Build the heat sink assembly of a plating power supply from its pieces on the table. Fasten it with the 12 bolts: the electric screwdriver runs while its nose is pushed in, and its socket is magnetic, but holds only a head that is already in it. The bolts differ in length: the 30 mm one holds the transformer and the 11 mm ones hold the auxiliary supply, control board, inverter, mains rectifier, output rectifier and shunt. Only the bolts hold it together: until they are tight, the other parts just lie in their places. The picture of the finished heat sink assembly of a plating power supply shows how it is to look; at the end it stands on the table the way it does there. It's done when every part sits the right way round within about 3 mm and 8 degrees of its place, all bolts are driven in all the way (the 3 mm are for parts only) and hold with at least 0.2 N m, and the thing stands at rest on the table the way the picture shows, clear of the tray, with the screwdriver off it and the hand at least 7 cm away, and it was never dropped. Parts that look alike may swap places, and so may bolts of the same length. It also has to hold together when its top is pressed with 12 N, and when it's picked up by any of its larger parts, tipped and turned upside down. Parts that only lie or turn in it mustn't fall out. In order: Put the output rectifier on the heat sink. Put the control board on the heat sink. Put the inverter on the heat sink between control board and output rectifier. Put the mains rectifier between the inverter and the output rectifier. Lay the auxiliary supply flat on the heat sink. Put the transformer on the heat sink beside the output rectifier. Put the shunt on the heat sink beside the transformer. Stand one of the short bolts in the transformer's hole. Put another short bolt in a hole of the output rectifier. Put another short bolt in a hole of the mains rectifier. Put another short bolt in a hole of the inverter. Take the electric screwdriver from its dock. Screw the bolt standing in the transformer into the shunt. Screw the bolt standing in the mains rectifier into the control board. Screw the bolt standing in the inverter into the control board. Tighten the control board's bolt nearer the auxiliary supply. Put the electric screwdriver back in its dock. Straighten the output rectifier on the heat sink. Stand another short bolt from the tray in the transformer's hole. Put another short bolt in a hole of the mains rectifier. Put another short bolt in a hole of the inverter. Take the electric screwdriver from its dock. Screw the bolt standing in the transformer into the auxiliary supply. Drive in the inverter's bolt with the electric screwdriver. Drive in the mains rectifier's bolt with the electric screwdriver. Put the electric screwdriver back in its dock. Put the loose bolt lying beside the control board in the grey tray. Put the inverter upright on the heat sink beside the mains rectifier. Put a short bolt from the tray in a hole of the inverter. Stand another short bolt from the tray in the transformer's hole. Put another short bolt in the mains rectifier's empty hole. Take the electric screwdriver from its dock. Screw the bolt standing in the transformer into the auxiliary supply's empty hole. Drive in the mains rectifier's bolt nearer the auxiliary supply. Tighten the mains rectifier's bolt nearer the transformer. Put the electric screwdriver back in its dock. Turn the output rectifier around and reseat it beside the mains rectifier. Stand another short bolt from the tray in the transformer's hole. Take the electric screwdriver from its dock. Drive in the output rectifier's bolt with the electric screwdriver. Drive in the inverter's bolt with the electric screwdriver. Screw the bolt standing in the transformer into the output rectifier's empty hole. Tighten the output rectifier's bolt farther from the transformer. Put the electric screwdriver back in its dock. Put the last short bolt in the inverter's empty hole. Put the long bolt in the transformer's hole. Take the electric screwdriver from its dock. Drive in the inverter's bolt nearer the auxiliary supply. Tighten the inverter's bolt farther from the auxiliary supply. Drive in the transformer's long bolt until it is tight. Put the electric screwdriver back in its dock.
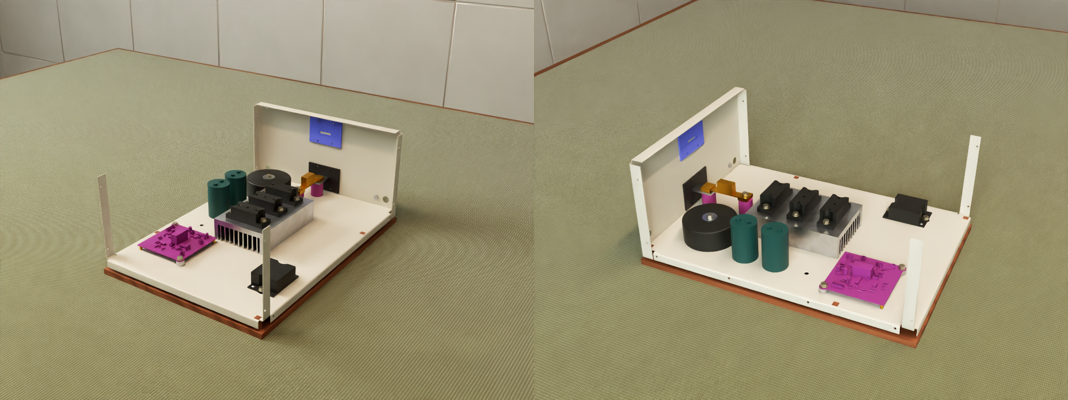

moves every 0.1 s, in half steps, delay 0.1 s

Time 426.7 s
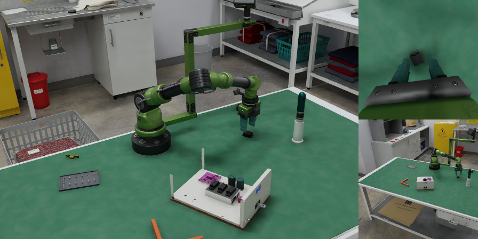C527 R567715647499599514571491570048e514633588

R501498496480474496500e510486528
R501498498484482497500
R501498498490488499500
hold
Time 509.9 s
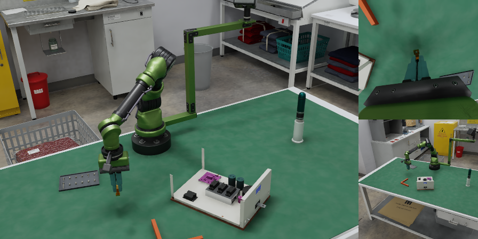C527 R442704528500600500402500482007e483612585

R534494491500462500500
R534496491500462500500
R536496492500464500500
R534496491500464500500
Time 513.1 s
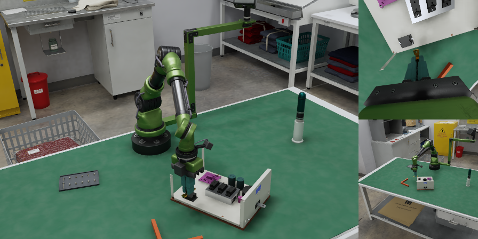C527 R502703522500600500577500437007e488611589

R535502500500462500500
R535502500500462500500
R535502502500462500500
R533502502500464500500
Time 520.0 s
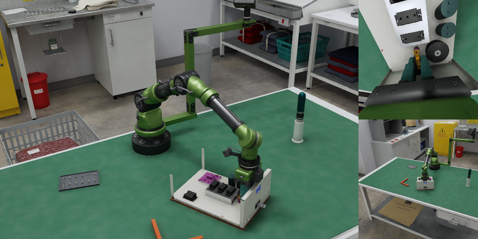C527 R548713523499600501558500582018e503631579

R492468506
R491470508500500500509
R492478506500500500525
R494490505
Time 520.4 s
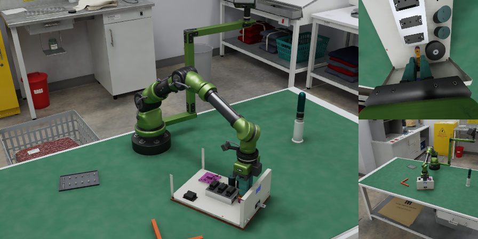C527 R547707524499600501557500582015e501627581

hold
hold
hold
hold
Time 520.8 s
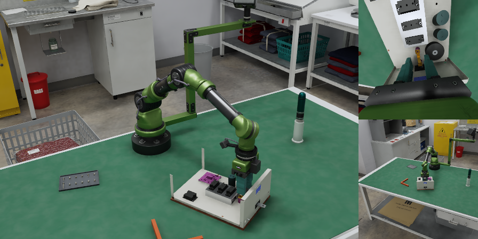C527 R546706524499600501557500582039e500625581

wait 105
R498500501
R487498502500498500500
R472498504500496500506
R448496505501492502500
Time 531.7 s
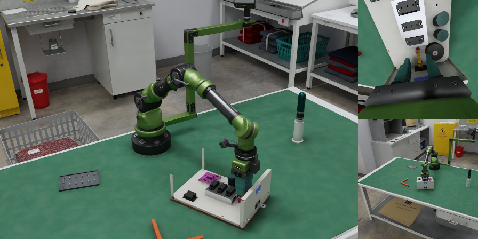C527 R545706525499600501557500582040e500625582

R427492505501490504511
R412492507500488506500
R405492509502486507506
R403492509502484507500
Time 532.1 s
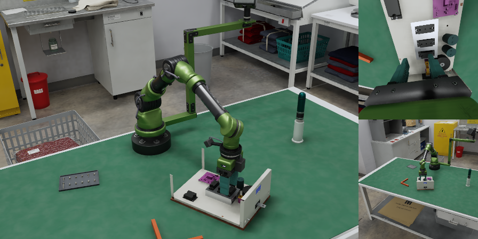C527 R531705526497600501551501586051e492617584

R403494509502484507505
R403496510502486507500
R402496512500486506505
R402494514500486506500
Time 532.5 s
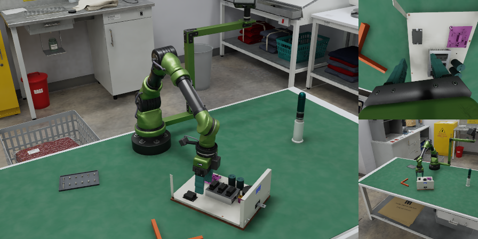C527 R510703528492600501541502591062e483610588

R401496516502486507505
R399496516502486507500
R400498514502488507506
R400500514501490504500
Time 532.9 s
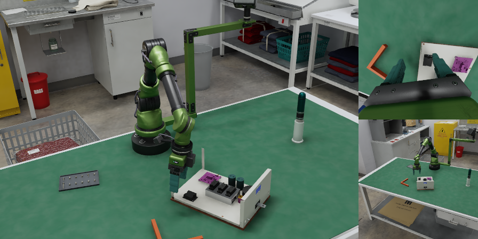C527 R489702531488599501531503595072e475604593

R400500514501492504500
R400498514501492504500
R400498514501492504504
R402500514501490504500
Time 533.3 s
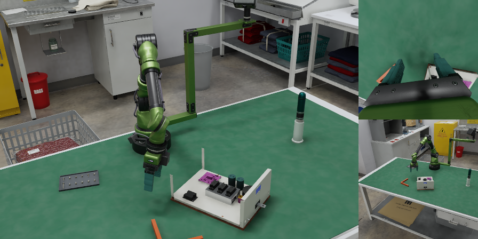C527 R467702534484599500524504597078e468601597

R402500514501488504506
R403500517502488507500
R404500521502486509506
R406502526502482509500
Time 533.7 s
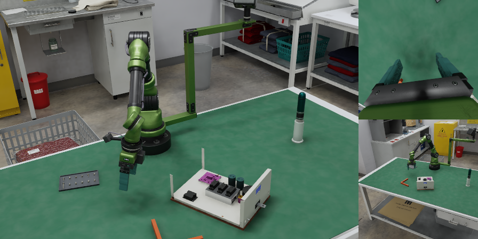C527 R446702537481598500516503599088e462599600

R410504536502482507500
R411504544502482509500
R411504553502482509500
R418508559502482509500
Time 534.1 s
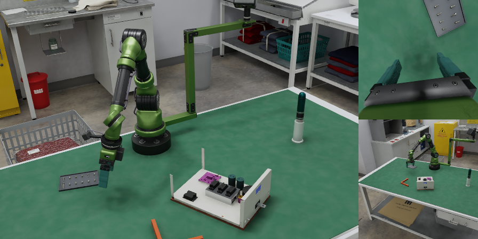C527 R426703545476597498502503600094e457598604

R423512562502482507500
R427516562502482507500
R429516562500484506500
R434516560500486506500
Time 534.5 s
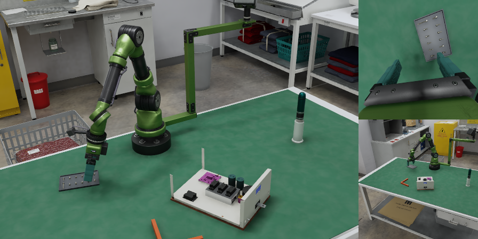C527 R409705558471596495488501599094e454596609

R442514554502488507500
R459510540501490504500
R475506526501494504500
R490504512
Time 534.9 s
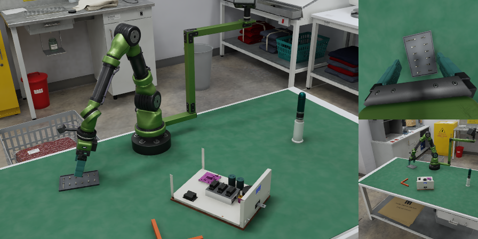C527 R397708569468594493479500598094e450596611

hold
R500500500500500500500
hold
hold
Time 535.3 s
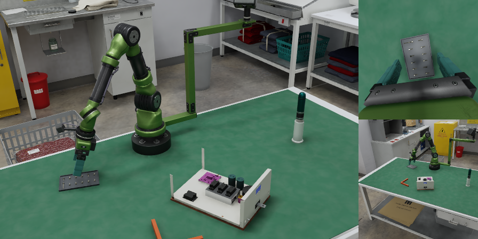C527 R396709570467594492478500597094e450596611

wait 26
R500500500502504501500
R501500498503508503495
R503502497504516507500
R507502498507522512495
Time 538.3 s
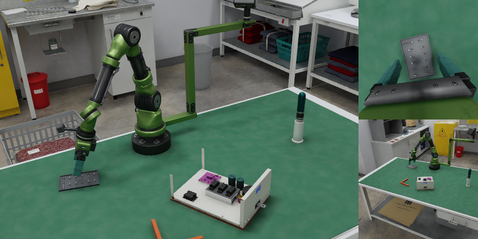C527 R396709570465594495482498598094e451596611

R506502500508528515500
R506502500510530516495
R508504500510532516495
R511502499509532517500
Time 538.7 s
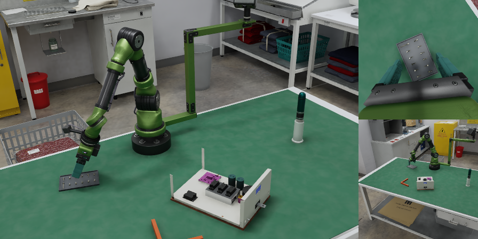C527 R398709570456589510503491600089e454598604

R511502497509532517495
R509500497510532516500
R509502498510532516500
R511502499510530516500
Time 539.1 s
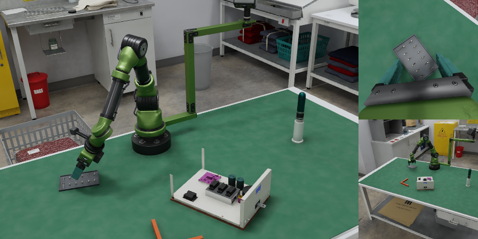C527 R400710569450582527528486595084e458602595

R511502499510530516495
R513502500510532516500
R513502500510532516495
R511500497510532516495
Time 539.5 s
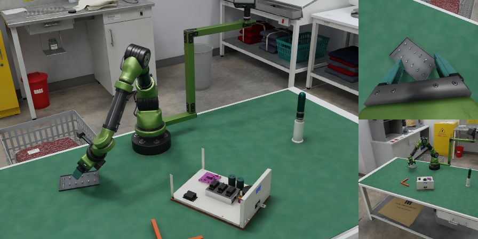C527 R402710569449573545551484584079e461608585

R511502497509532517500
R513504498509530517495
R515504498510530516500
R513502498510532516495
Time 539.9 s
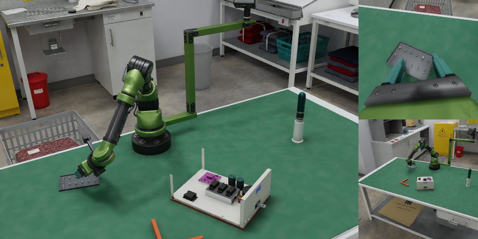C527 R405711569453563561571486569070e463616576

R513500498510532516500
R513500498510532516495
R513502498510532516500
R516504496510530516495
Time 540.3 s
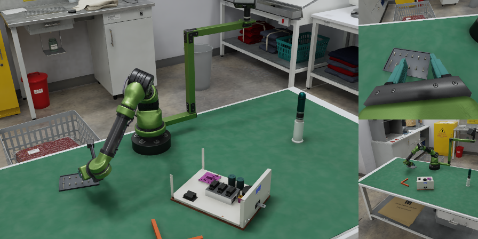C527 R408711568463553576587491549060e464625569

R516506496510528516500
R514510496509526513495
R509516497505520510500
R507522498502514507495
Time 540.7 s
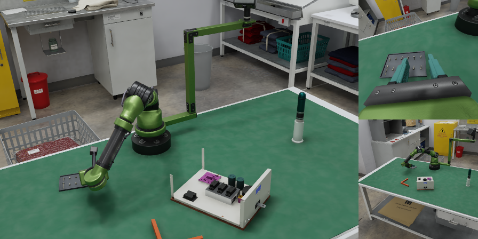C527 R411712568474544586595498530050e463634563

R502522499
R500518500502502501495
hold
R500502500500500500495
